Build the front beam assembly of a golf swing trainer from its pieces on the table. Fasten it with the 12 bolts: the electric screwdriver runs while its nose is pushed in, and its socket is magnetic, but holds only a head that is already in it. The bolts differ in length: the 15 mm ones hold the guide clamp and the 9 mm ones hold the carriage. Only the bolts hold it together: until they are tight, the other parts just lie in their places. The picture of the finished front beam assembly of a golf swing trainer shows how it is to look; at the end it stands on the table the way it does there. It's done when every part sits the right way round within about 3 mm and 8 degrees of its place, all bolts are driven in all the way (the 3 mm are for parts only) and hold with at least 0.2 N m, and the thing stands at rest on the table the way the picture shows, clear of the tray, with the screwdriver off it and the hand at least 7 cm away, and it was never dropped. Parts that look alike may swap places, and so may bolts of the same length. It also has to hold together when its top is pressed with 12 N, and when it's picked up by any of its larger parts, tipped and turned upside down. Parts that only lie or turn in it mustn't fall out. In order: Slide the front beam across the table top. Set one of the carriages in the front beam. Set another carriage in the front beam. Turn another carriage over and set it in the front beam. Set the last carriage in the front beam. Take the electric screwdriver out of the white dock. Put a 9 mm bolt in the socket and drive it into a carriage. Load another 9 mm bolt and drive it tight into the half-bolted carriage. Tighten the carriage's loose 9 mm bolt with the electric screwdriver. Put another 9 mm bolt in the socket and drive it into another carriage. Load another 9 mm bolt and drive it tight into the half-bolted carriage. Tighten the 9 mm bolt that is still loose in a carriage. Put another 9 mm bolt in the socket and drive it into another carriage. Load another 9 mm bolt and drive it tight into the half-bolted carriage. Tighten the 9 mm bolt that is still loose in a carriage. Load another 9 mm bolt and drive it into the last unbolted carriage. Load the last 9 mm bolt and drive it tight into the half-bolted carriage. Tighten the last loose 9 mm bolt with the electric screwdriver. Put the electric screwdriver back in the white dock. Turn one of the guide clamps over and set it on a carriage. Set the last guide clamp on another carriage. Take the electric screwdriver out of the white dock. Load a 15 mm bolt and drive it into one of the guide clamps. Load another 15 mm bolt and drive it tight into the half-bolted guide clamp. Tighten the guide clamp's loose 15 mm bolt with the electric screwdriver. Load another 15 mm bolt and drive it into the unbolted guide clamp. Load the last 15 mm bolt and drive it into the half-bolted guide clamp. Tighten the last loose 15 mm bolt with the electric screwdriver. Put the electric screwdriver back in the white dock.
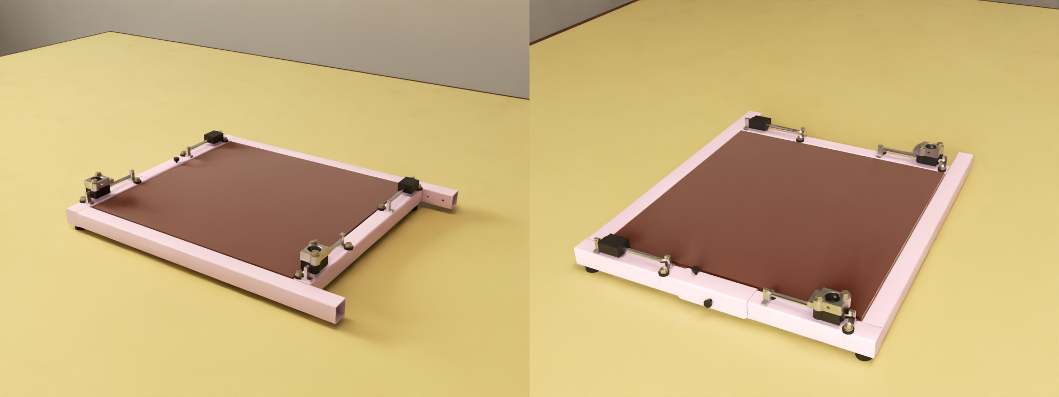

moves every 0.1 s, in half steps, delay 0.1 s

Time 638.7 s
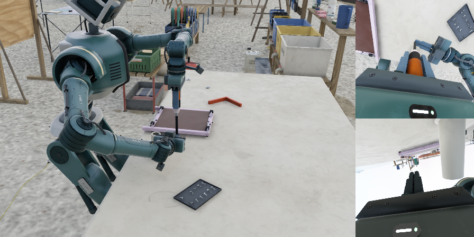C523 R501657568524524594403500525001e431611479 L500625568500600500483500401030e505575642

hold
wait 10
L500498500
R500500500500500500514 L500496500
R500500500500500500506
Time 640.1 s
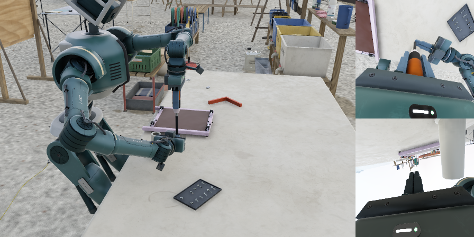C523 R501657568524524594403500525001e431611479 L500625568500600500483500401030e505575642

L500496500
L500492500
L500488500
L500482500
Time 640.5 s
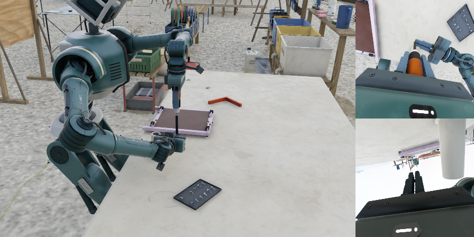C523 R501657568524524594403500525004e431611479 L501624568500600500483500401030e505574642

L497478501
L497478501
L498482499
hold
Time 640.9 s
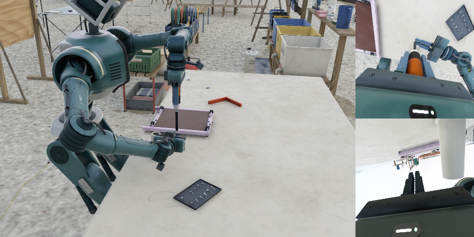C523 R501657568524524594403500525004e431611479 L500620568500600500483500401030e504572642

hold
hold
L500498500
hold
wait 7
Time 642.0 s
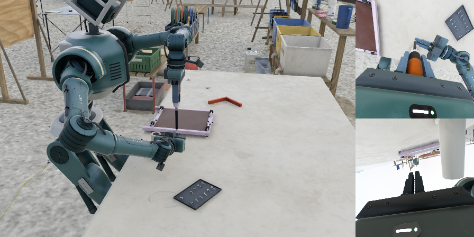C523 R501657568524524594403500525004e431611479 L500620568500600500483500401030e504572642

hold
hold
hold
hold
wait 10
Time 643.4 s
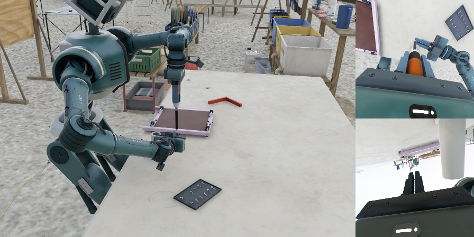C523 R501657568524524594403500525004e431611479 L500620568500600500483500401030e504572642

hold
hold
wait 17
R498500499 L500498500
R498500492 L500494500
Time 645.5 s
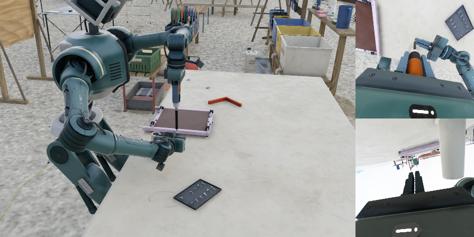C523 R501657568524524594403500525004e431611479 L500620568500600500483500401030e504572642

R498498483 L501490503
R496494470496500498500 L500490504
R497494460489498494505e487472491 L503492511
R503496447477494488500 L509496525
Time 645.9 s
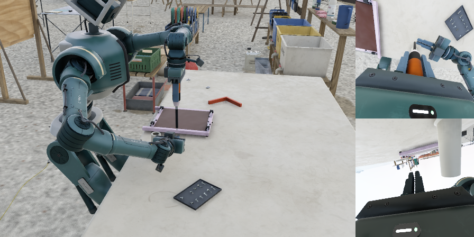C523 R500656563524525594403501525004e428607478 L500618568500600500483500401030e505571643

R514502437464488483500 L517502544
R521510427451482478500 L528510565
R528512422444478474500 L535510583
R530514419439474474500 L540510594
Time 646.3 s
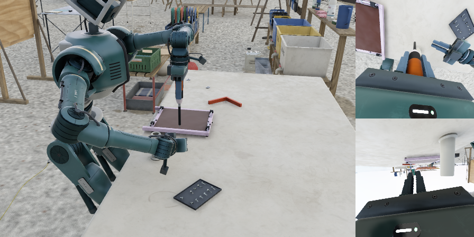C523 R503657549520549585403521511008e428600476 L505619579500600500483500401030e508573657

R530514416436468475500 L541510597
R531510417439464478500 L538510593
R533510418440462481500 L536510592
R531518421441458486500 L536512592
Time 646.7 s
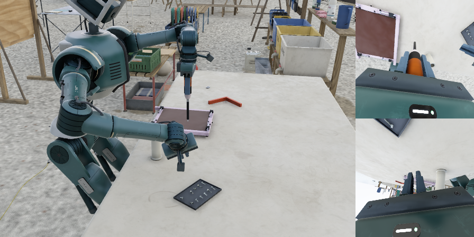C523 R510660531514579560410535475008e434596477 L513622600500600500483500401030e508576676

R525528425444456490500e547484514 L535514594
R522540430446456496500 L535512591
R518546433446454498500 L536510592
R516546441452456501500 L538508593
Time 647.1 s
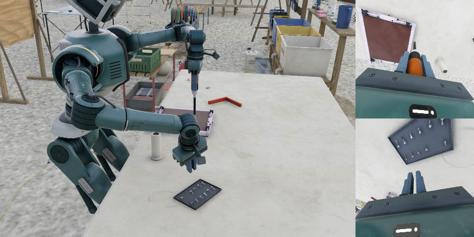C523 R515667515506596526426522436008e444594481 L521625620500600500483500401030e503578694

R515538451461464501500 L537506595
R509528466473476504500 L538504593
R504516480483486502500 L540506590
R502506492493494501500 L539514583
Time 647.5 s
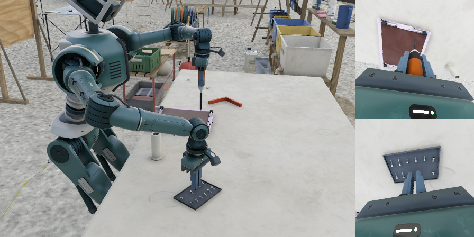C523 R518674505500600502443502418008e450595483 L529626640500600500483500401030e496581708

L537522579
L528528570
L522532555
L513532534
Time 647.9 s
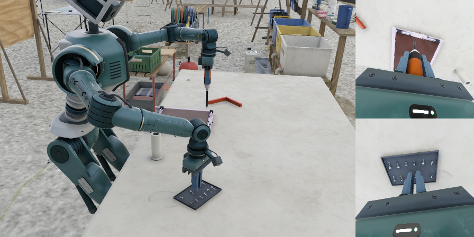C523 R518674505500600500445500417008e450595484 L537632656500600500483500401030e491585716

L507528520
L503518506
L501508503
L500502500
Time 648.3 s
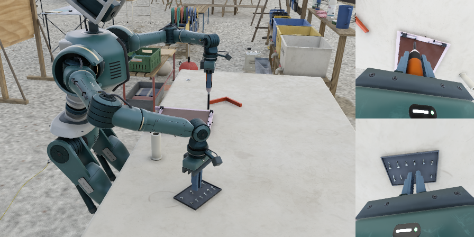C523 R518674505500600500445500417008e450595484 L538637660500600500483500401030e490586717

hold
hold
hold
hold
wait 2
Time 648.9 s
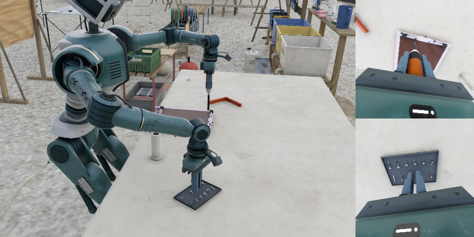C523 R518674505500600500445500417008e450595484 L538637660500600500483500401030e490586717

hold
hold
hold
hold
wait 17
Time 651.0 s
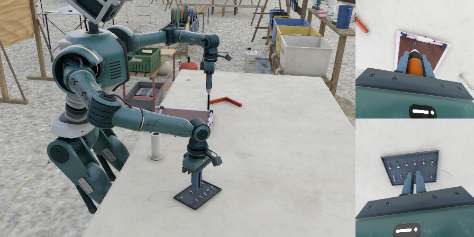C523 R518674505500600500445500417008e450595484 L538637660500600500483500401030e490586717

hold
hold
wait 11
L501502498
L504506497
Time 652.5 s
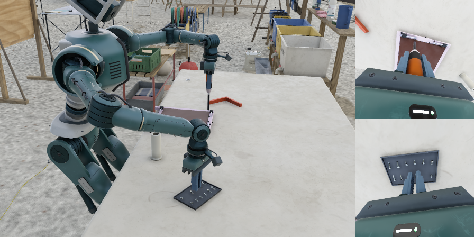C523 R518674505500600500445500417008e450595484 L538638660500600500483500401030e490586717

L508512498
L511514497
L506516497
L502514496
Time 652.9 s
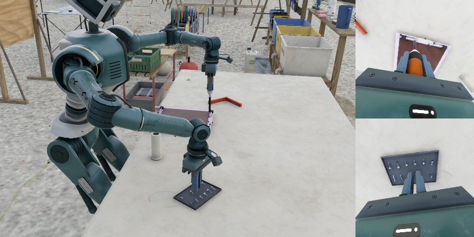C523 R518674505500600500445500417008e450595484 L540641659500600500483500401030e491588716

L498510499
hold
hold
hold
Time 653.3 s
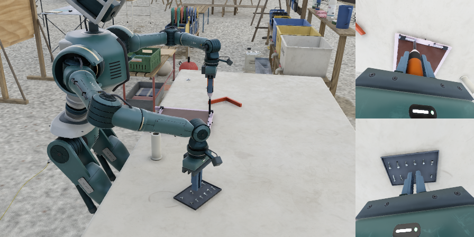C523 R518674505500600500445500417008e450595484 L540642659500600500483500401030e491588716

hold
L500500500
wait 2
L500502500
L501506498
hold
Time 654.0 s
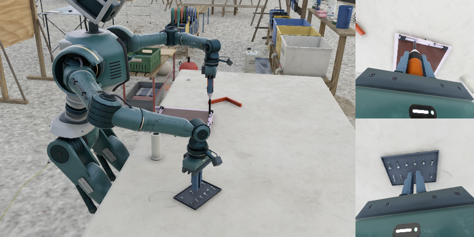C523 R518674505500600500445500417008e450595484 L540643659500600500483500401030e491589715

hold
hold
L500500500
hold
L500502500
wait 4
Le500522500
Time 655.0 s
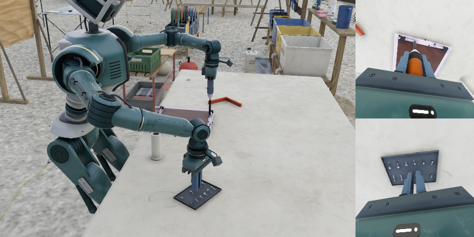C523 R518674505500600500445500417008e450595484 L540644659500600500483500401030e491589715

Re500500500
hold
hold
L499502502
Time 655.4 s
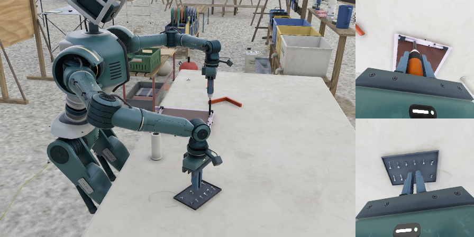C523 R518674505500600500445500417008e450595484 L540644659500600500483500401030e491590715

hold
L498500504
hold
L497500501
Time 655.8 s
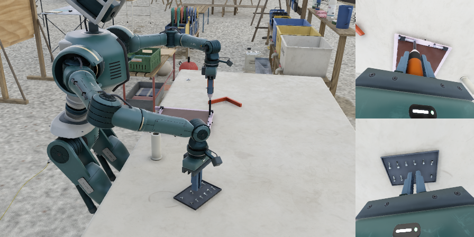C523 R518674505500600500445500417008e450595484 L540644659500600500483500401030e490590716

L497498496
L500500496
L502500496
L503500499
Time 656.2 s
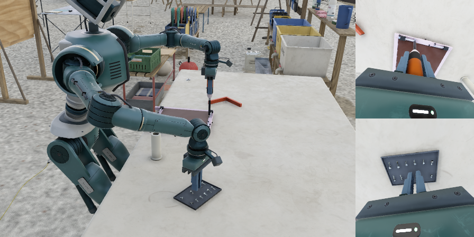C523 R518674505500600500445500417008e450595484 L540644659500600500483500401030e491590715

L502500501
L504500502
L501500503
L499500502
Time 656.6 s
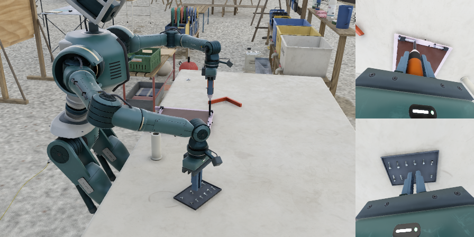C523 R518674505500600500445500417008e450595484 L540644659500600500483500401030e491590715

hold
L500500500
hold
hold
hold
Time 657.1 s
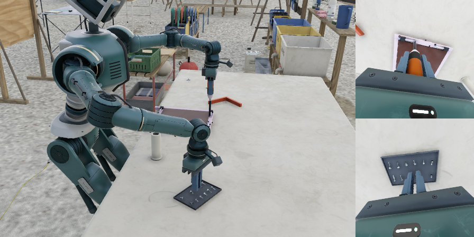C523 R518674505500600500445500417008e450595484 L540645659500600500483500401030e491590715

hold
Le500550496
hold
L497502501
hold
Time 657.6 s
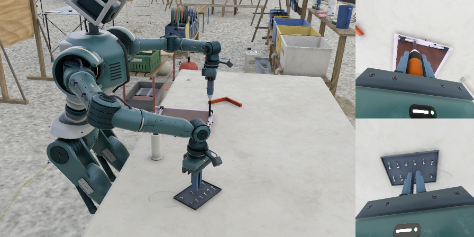C523 R518674505500600500445500417008e450595483 L540645659500600500483500401030e491597715

L499502502
hold
L499500502
L498500499
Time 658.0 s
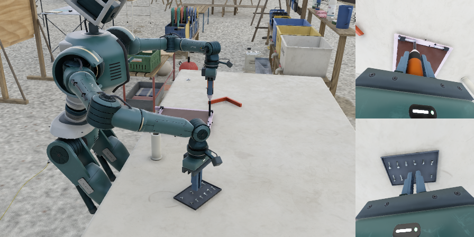C523 R518674505500600500445500417008e450595483 L540645659500600500483500401030e490597715

L499502497
hold
L501502498
L503502499499500502500
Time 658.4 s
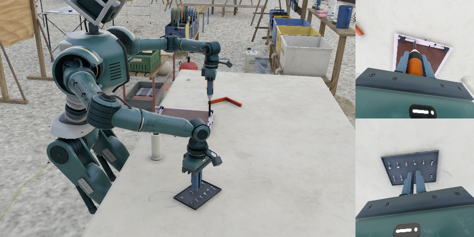C523 R518674505500600500445500417008e450595483 L540645659500600501483501401030e491597715

L504502502
L501500503
L498500504
hold
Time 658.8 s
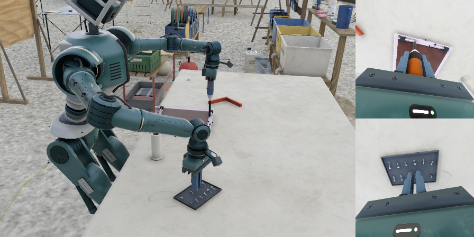C523 R518674505500600500445500417008e450595483 L540645659500600500483500401030e491597715

L497502501
L498502499
L501500498
L504500497
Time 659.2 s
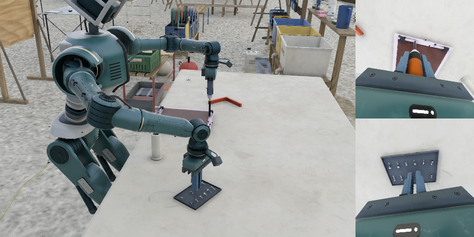C523 R518674505500600500445500417008e450595483 L540645659500600500483500401030e491597715

hold
hold
hold
hold
Le498532495
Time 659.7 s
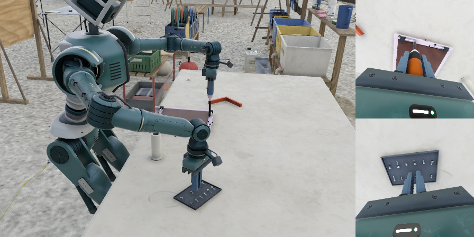C523 R518674505500600500445500417008e450595483 L540645659499600501483500401030e491597714

hold
L497502501
L495500502
hold
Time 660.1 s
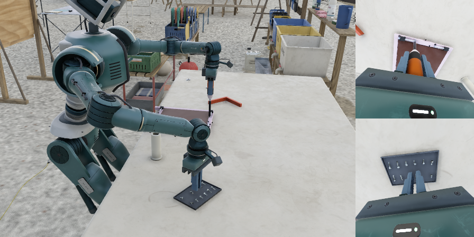C523 R518674505500600500445500417008e450595484 L540645659500600500483500401030e490601714

hold
hold
hold
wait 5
L500502500
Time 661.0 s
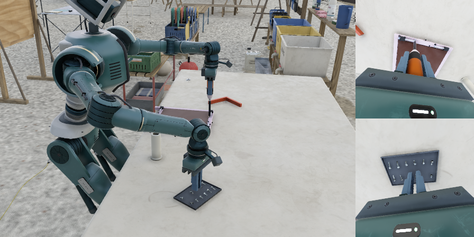C523 R518674505500600500445500417008e450595484 L540645659500600500483500401030e490601715

hold
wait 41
L500504500
L500510500
L500512500
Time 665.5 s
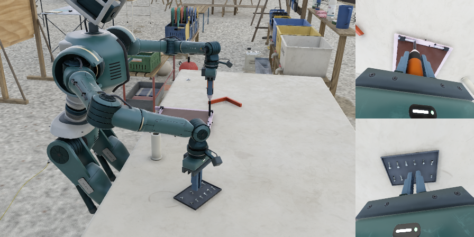C523 R518674505500600500445500417008e450595484 L540645659500600500483500401030e490601714

hold
hold
hold
hold
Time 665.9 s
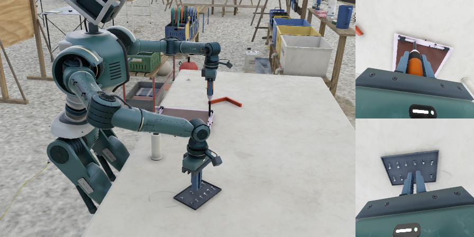C523 R518674505500600500445500417008e450595484 L540646659500600500483500401030e490601714

hold
hold
hold
hold
